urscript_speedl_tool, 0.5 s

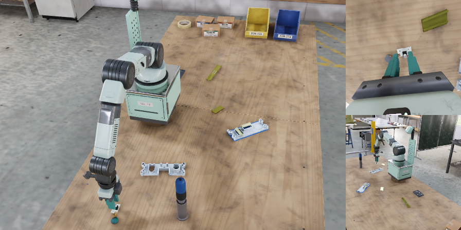R -294 1136 821, 0 100 0, 21 0 98, 26. Camera 1183, -3 65 76, 100 5 0

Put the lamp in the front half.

speedl(in_tool([0.001, 0.004, 0.017, 0.00, 0.00, -0.02]), a=5)
rq_move(185)
